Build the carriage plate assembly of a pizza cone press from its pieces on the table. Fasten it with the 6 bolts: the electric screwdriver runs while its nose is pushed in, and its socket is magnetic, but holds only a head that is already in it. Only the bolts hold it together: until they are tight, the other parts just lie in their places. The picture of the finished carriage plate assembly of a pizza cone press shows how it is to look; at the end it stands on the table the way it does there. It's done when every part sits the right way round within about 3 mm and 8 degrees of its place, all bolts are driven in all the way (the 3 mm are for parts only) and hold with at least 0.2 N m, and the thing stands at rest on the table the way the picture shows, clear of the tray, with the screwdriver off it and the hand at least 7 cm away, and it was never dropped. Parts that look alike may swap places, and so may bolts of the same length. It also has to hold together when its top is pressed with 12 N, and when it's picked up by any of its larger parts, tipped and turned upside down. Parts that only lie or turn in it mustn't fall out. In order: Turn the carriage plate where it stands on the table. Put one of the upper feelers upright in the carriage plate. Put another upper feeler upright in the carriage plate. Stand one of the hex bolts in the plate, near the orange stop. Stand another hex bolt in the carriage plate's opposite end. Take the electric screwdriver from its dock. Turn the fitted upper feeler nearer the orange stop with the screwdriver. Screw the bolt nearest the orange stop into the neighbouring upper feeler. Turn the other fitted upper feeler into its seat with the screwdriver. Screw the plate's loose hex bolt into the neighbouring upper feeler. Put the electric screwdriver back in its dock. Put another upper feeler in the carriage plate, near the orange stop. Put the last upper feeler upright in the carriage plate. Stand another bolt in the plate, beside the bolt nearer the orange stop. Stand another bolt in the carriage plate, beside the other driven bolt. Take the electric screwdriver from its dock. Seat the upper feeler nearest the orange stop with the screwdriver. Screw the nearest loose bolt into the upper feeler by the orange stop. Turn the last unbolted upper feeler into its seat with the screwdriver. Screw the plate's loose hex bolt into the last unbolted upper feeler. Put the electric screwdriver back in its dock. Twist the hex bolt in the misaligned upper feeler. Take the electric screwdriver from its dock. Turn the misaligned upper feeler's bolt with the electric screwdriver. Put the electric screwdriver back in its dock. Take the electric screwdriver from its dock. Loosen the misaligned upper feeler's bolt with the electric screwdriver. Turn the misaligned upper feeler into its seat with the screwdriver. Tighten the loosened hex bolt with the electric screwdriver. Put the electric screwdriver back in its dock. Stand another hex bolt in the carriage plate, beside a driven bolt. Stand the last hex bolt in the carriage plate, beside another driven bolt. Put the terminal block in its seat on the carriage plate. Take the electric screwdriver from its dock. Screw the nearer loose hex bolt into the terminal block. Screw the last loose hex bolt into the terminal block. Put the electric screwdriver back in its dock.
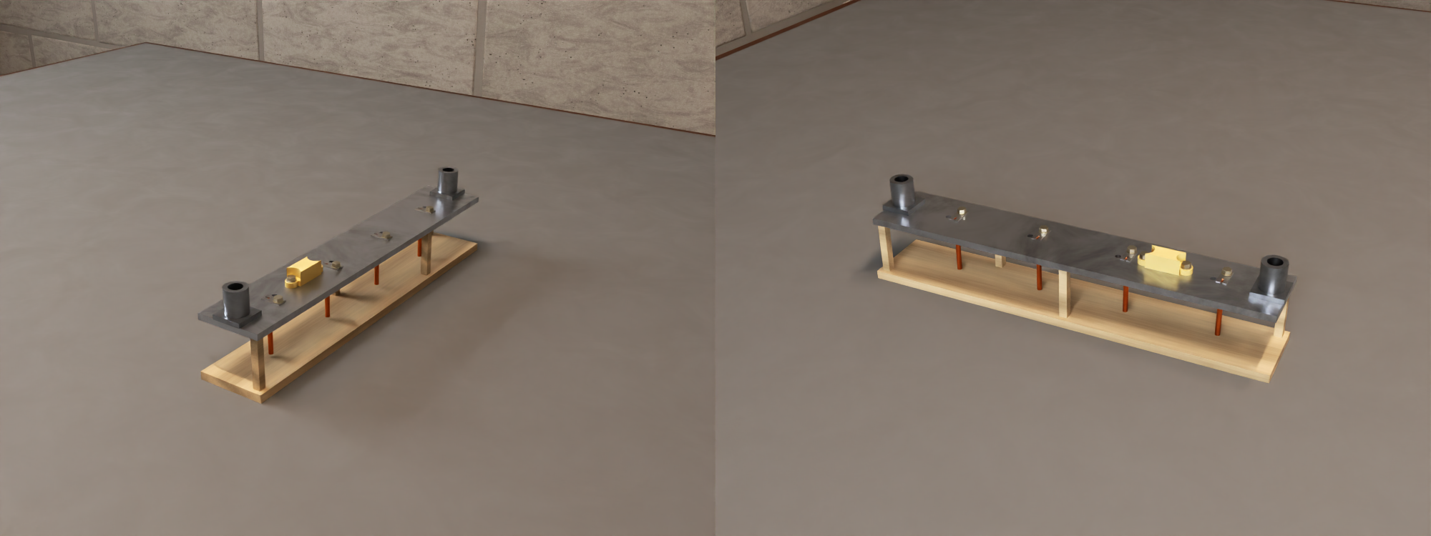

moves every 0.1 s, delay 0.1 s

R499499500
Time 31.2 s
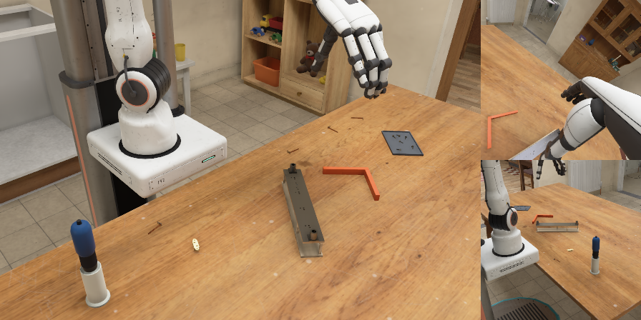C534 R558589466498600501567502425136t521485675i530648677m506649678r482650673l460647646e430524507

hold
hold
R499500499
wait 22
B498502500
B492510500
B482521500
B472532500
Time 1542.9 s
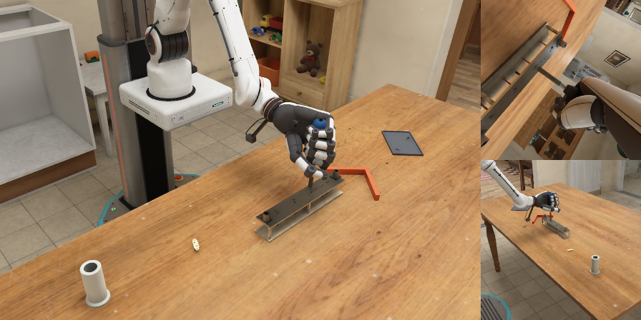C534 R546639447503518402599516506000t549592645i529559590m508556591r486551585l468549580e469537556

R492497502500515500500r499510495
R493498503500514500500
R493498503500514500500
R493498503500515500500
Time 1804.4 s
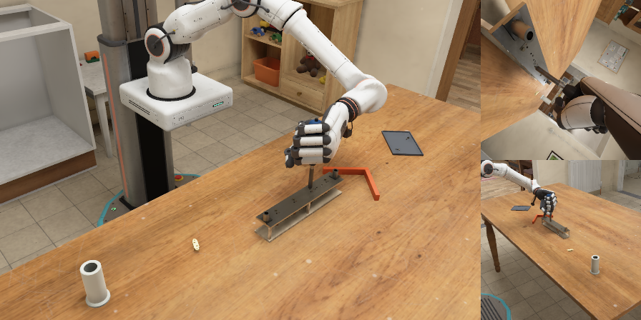C534 R524639468402518497506515401000t549592645i529559590m508555593r486550586l469548581e506567553

R499499499i501506492
hold
Rm500510493l500507491
R499499500
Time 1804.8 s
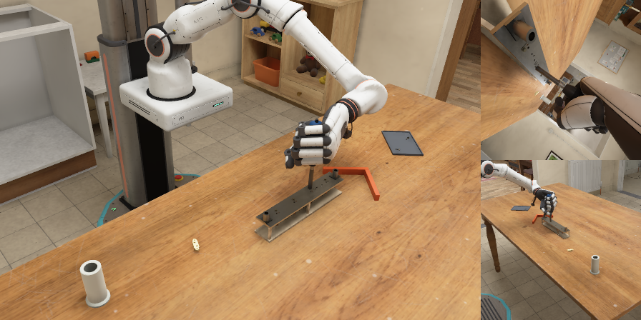C534 R524639468402517497506515401000t549592645i530559590m508555593r486550585l469548581e506568553

R499499499500498499500
R499500498500495499500r499510494
R499500497500494499500
R498500496500494499500i500507493
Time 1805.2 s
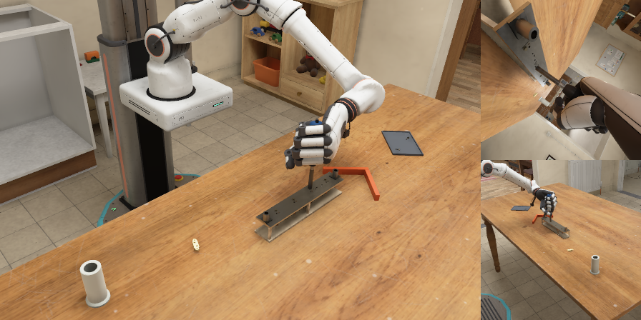C534 R524639467402517492510515402000t549592645i530559590m508555592r486550585l469548581e505566553

R499500496500493499500
R499500496500493499500
R499500497500493499500
R499499497500493500500m499510494
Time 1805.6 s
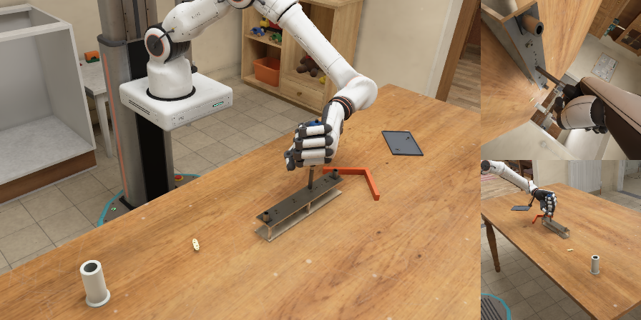C534 R524640465403518484519516403000t549592645i529559590m508555592r486550586l469548581e503562555

R500499498499495500500
hold
hold
Rm500510494
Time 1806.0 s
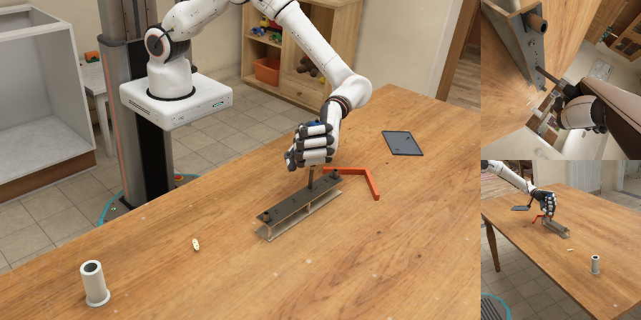C534 R525639463404517477526515405000t549592645i529559590m508555592r486551586l469548581e502560556

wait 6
Rr499509493
hold
hold
hold
R499499499500499499500
R500499496500493500500
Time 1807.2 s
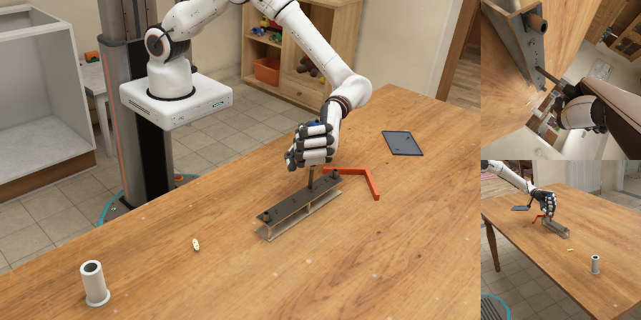C534 R525639464404517477526515405000t549592645i529559590m508555592r486550585l469548581e502560556

R500498493500487500500
R501498491500484499500
R501499491500483499500
R502499491500483499500
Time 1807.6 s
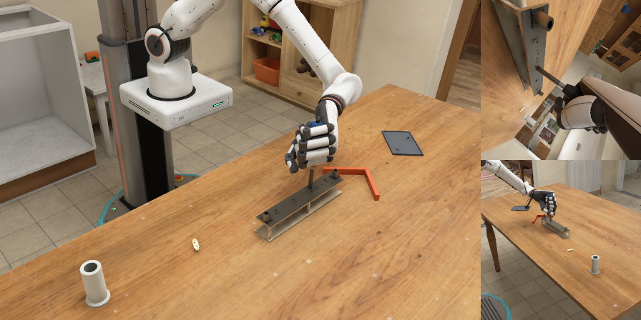C534 R526639461408517464538516409000t549592645i529559590m508555592r486550585l469548581e498554558

R502499492500483499500
R503499492500483499500
R504499492500482499500r499510494
R504499492500482499500
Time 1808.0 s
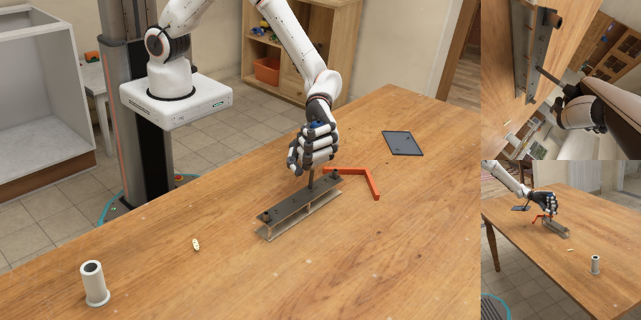C534 R528639456420517443560516421000t549592645i529559590m508555592r486550585l469548581e492547560

R504499493500483499500
R505499493500483499500
R505499493500483499500m499510494
R506499494501483499500
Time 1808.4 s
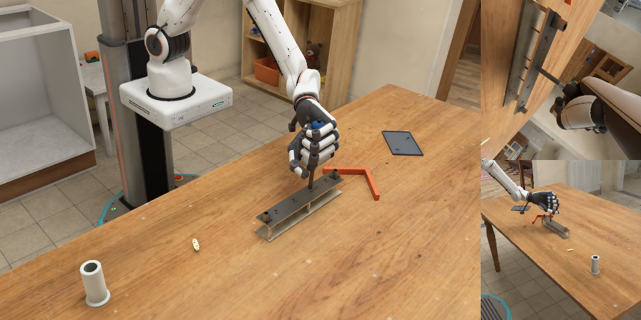C534 R533639451439516422580516441000t549592645i529559590m508555592r487551586l469548581e485542561

R507499494501483499500
R507499495500482499500
R507499496500482499500i500507493
R507499496500483499500
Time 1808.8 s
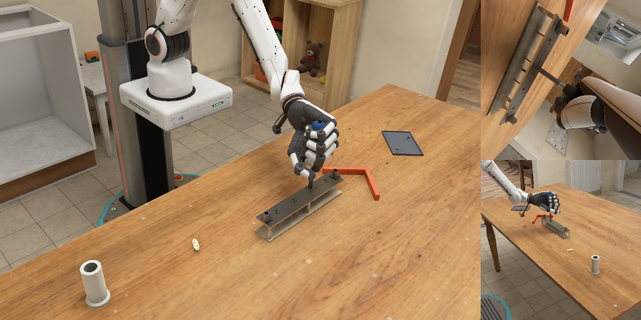C534 R537639449458517411590516460000t549592645i529559590m508555592r487551586l469548581e479539561

R507499496501483499500
R508499497501483499500
R508498498500483499500
R508499499501483499500
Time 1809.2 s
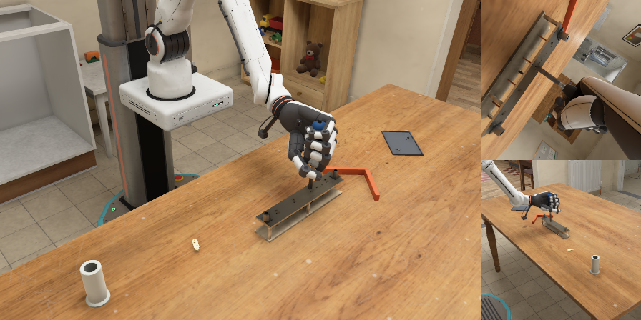C534 R542639447485516403598515487000t549592645i529559590m508555592r487551586l469548581e473537559

R508499499501484500500
R504499499501489500500m500510494
R501499500
hold
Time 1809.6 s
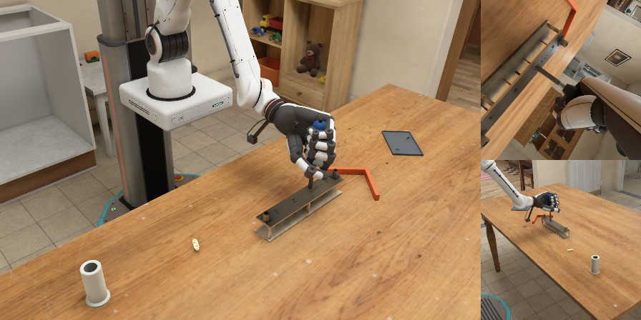C534 R547639447504516401599516507000t549592645i529560590m508555592r487551585l469548581e470537556

Ri500506493
hold
R503499500500493500500r498509494
R507499500500486500500
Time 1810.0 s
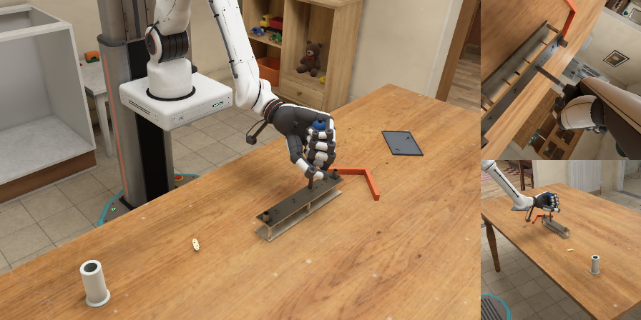C534 R547639447506517402598515509000t549592645i529560590m508555592r487551585l469548581e469537556

R509499501500483500500
R509499501500482500500
R509499502501481500500
R509499503501482500500
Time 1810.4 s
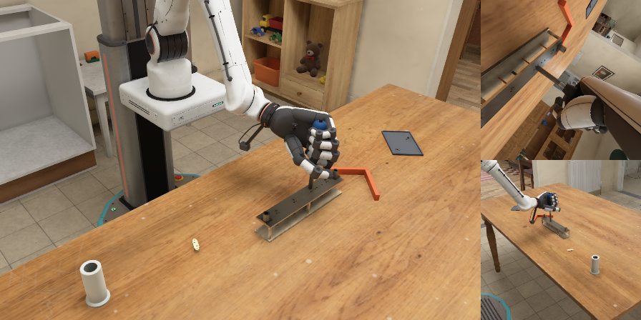C534 R551639448525516404595515527000t549592645i529559590m508555592r486551585l469548581e467539551

R509499504500482500500
R509499504500482500500l499506491
R508499505500481500500
R508499505500482500500
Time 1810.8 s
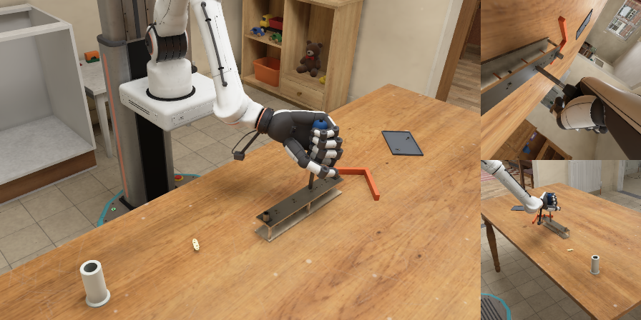C534 R557639450552516416583516554000t549592645i529560590m508555592r486551585l469548581e465542545

R508499506501482500500
R508499507500482500500l500507491
R507498507500482500500
R506499508500482500500
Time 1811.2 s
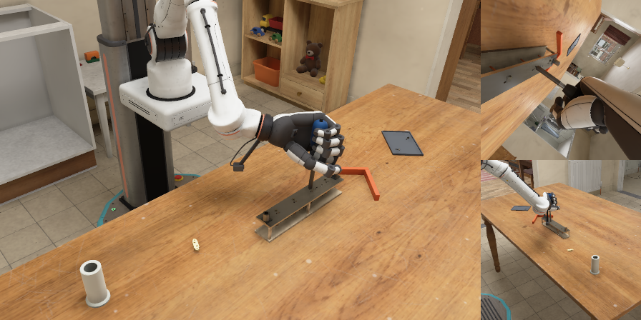C534 R561639453570516431567516572000t549592645i529559590m508555592r486551585l469548581e464547538

R506499508500482500500m499510494
R505499508501482500500
R505499509500482500500r499509493
R505499509500482500500
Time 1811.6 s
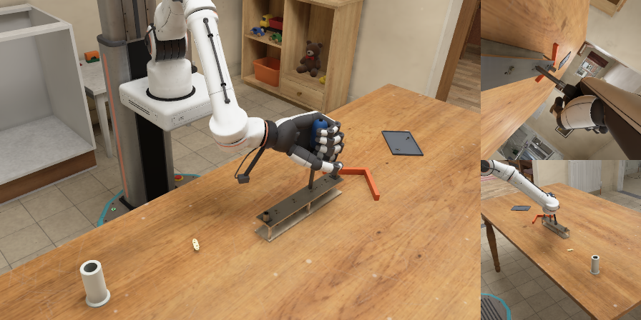C534 R565639459588516455543515589000t549592645i529559590m508555592r486551585l469548581e465554531

R504499510500483500500
R503499510500483500500
R503499511500482500500
R502499511500482500500r499510494
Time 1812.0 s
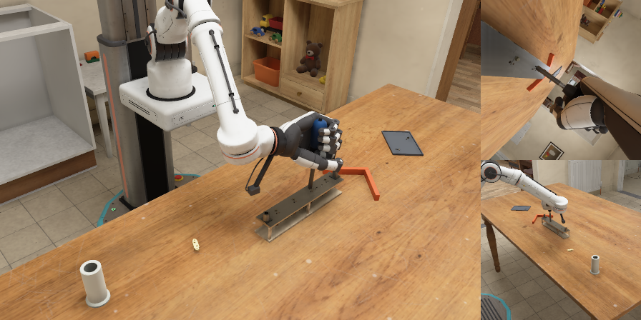C534 R567639464597515479518516597000t549592645i529559590m508555592r486551585l469548581e468564524

R501499510500483500500
R501499510500483500500
R501499507500488500500
hold
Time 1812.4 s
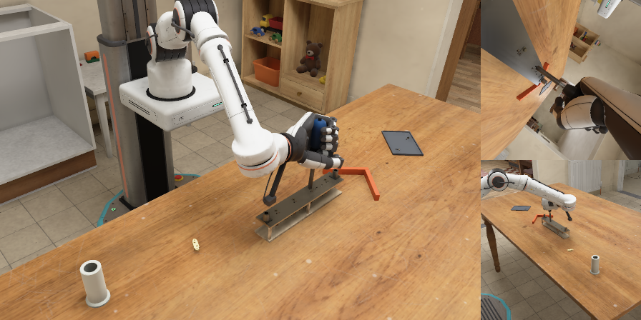C534 R567639470599515506491516598000t549592645i529560590m508555592r486551585l469548581e472576519

hold
R499499501
hold
Rm500510495
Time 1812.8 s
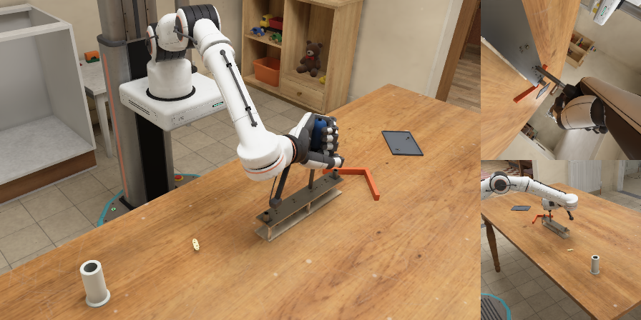C534 R568639471598515510488516598000t549592645i529560590m508555592r486551585l469548581e473579518

hold
Ri500505493
hold
hold
hold
hold
Rr498510494
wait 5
Ri501505493
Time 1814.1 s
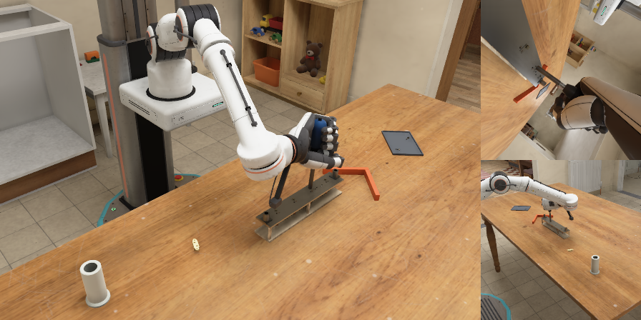C534 R568639471598516510488516598000t549592645i529559590m508555592r486551585l469548581e473579518

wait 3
R499498501
Ri500505493r499510494l500507491
R499496500
R499493499500501500500
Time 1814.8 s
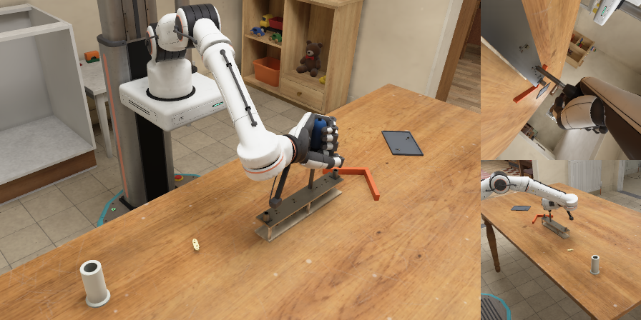C534 R567639471598515510488516598000t549592645i530559590m508555592r486551585l469549581e473578518

R500493497500505500500
R500494495500510501500
R498498494500513501500
R497498493500514501500
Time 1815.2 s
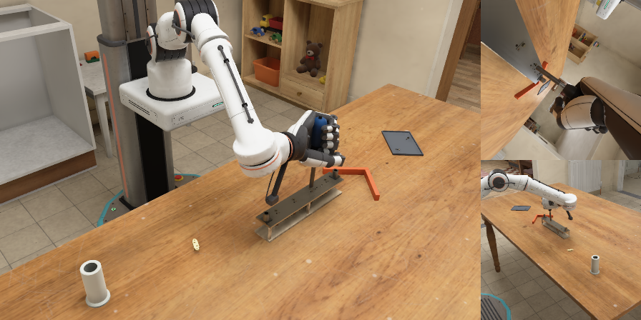C534 R568637469599514505493516599000t549592645i530559590m508555592r486551585l469549581e472574519

R496498493500514502500i499505494
R497498493500514502500
R497497493500514501500m499510494
R495497493501514501500
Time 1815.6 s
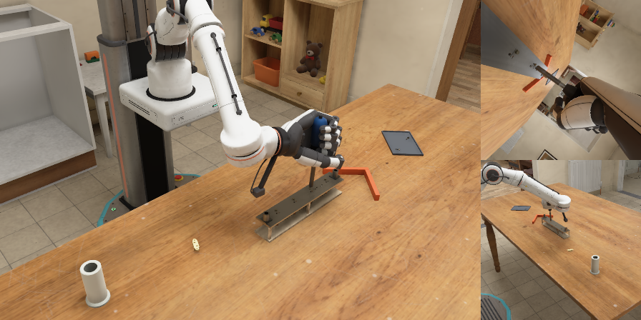C534 R567637464597514481516516597000t549592645i529559590m508555592r486551585l469549581e468564524

R494497494501514502500
R495498495500514502500
R496499495500514501500i500505494
R495499495501514501500
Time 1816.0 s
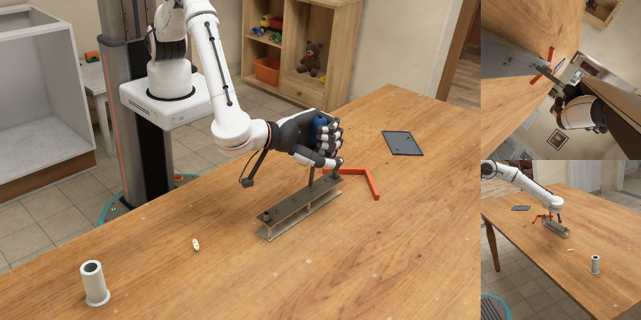C534 R566637460591515461537515592000t549592645i529559590m508555592r486551585l469549581e466556529

R494499495501513501500
R494498495500514501500
R495499495500514501500
R494499496501514501500
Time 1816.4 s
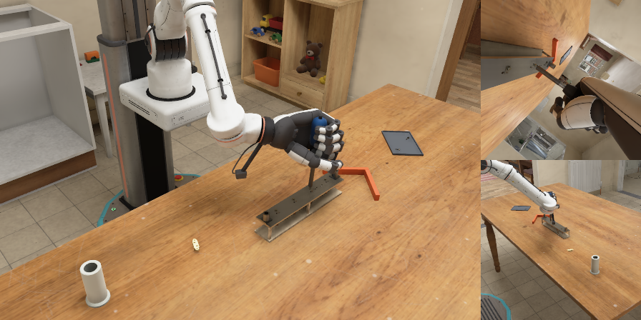C534 R563637456581515443555515582000t549592645i529559590m508555592r486551585l469549581e464550535

R493499496501514501500
R494498495501514501500
R494498496501513501500i501505494
R493498497501514501500
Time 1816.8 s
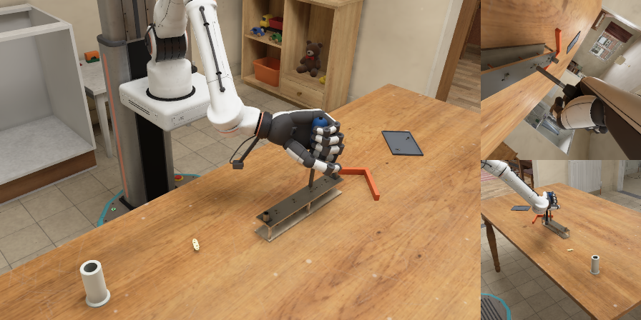C534 R561637453569515429569515571000t549592645i529559590m508555592r486551585l469549581e464545540

R492498498500514500500
R492498498500514500500
R492498498501514501500
R493498500501514501500i500505494
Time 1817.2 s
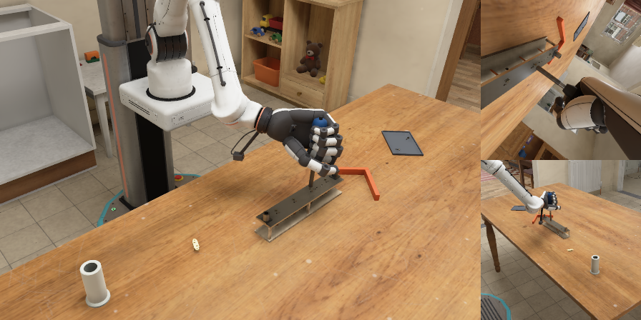C534 R556637449550515415584515552000t549592645i530559590m508555592r486551585l469549581e464541546

R492498500501514500500m500511495
R492498500501514500500
R492498500501514500500
R492498500500514500500
